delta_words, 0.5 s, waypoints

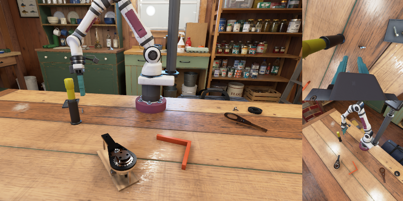R -330 284 779, 8 98 -20, -27 21 94, 27. Camera 395, 0 38 93, 100 -1 0

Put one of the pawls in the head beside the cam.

R left 14 down 53 away 21 tipnear 2 cw 4 tipleft 1
